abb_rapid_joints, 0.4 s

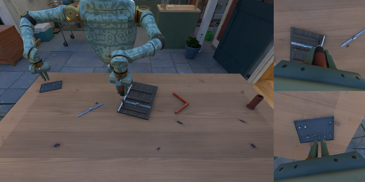R joints 26 88 -47 111 -125 75 -22, 342 -469 60, -1 0 -100, 44 -90 0, 11. L joints 84 20 -77 71 112 -113 -109, 576 121 159, 1 -1 -100, -27 -96 0, 32. Torso joints 309. Base. Camera 1119 200 690, -72 0 -69, -1 100 1
T_ROB_R: MoveAbsJ [26.1,87.7,-47.1,111.0,-124.6,75.5,-21.8], vmax, fine, tool0;
T_ROB_R: g_MoveTo 11.0;
T_ROB_L: MoveAbsJ [83.8,20.1,-76.7,71.5,111.7,-113.5,-109.0], vmax, fine, tool0;
T_ROB_L: g_MoveTo 31.6;
Set_torso [308.7];
Set_base [0.0,0.0,0.0];

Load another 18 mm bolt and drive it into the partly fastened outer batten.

T_ROB_R: MoveAbsJ [26.2,87.7,-47.0,111.0,-124.7,75.7,-21.8], vmax, fine, tool0;
T_ROB_L: MoveAbsJ [83.0,19.9,-76.1,71.3,111.0,-114.0,-108.9], vmax, fine, tool0;
T_ROB_L: g_MoveTo 21.6;
